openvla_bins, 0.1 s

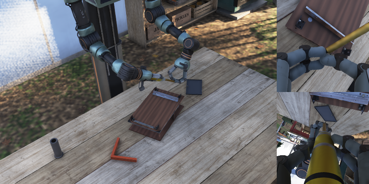R 106 -77 1705, 70 9 71, -71 0 70, 23, tips 0 -20 145, 12 22 146, -12 20 146. L 207 -57 1823, -37 89 27, -93 -34 -16, 0, tips 0 4 128, 12 -4 130, -12 -5 130. Base. Camera 2012, -8 -77 -63

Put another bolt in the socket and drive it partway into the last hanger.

125 127 125 118 127 117 18 128 128 128 128 128 128 128 128 128 128 128 128 128 128 128 0 128 128 128 128 128 128 128 128 128 128 128 128
